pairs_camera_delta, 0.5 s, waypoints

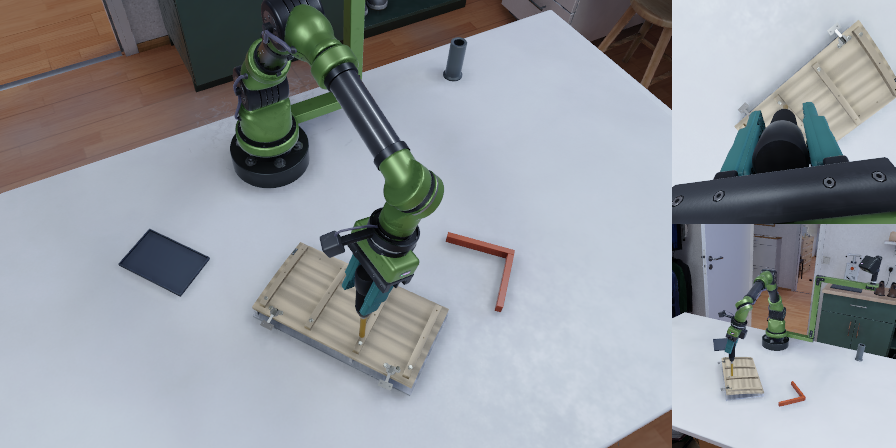R 38 103 871, -26 66 70, -53 -71 47, 39. Camera 967, 0 -59 -81

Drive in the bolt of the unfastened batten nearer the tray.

position x=+1 y=+4 z=+4 grip=-39
